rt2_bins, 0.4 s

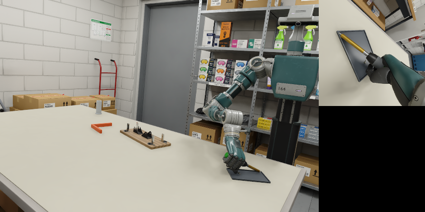R 551 -87 10, 17 -29 -94, 49 85 -17, 0, tips 35 65 102, 20 39 67, 5 38 66, -9 34 61, -22 33 58. Base. Camera 1482 225 420, -79 -58 -18, -60 79 9

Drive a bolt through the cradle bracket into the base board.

0 135 124 133 128 128 128 254 128 128 128 128 128 128 128 128 128 128 128 128 128 128 128 128 128 128
